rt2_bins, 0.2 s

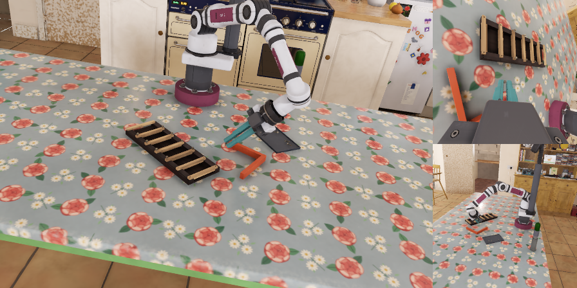R 394 164 59, -5 -66 -75, -62 -57 54, 6. Camera 1395 191 644, -86 -6 -51, -13 98 12

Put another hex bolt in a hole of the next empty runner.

0 141 115 130 131 94 83 238
